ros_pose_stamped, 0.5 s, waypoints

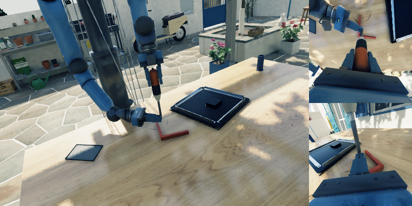R 494 35 834, 63 76 -15, 77 -63 1, 1. L 510 40 1024, 21 -8 -97, 38 93 0, 38. Base. Camera 1183 -272 1342, -80 35 -49, 47 87 -16
right_pose: {position: {x: 0.4942, y: 0.0349, z: 0.8336}, orientation: {x: -0.684, y: -0.326, z: -0.592, w: 0.276}}
right_gripper: {position: 0.0013}
left_pose: {position: {x: 0.5097, y: 0.0401, z: 1.0244}, orientation: {x: 0.192, y: 0.974, z: -0.021, w: 0.114}}
left_gripper: {position: 0.0376}
base: {forward: 0.0000, left: 0.0000, turn_left: 0.000}

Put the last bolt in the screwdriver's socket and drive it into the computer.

right_pose: {position: {x: 0.4962, y: 0.0369, z: 0.8357}, orientation: {x: -0.638, y: -0.305, z: -0.641, w: 0.297}}
right_gripper: {position: 0.0031}
left_pose: {position: {x: 0.5097, y: 0.0388, z: 1.0234}, orientation: {x: 0.192, y: 0.974, z: -0.023, w: 0.116}}
left_gripper: {position: 0.0294}
base: {forward: 0.0000, left: 0.0001, turn_left: 0.000}
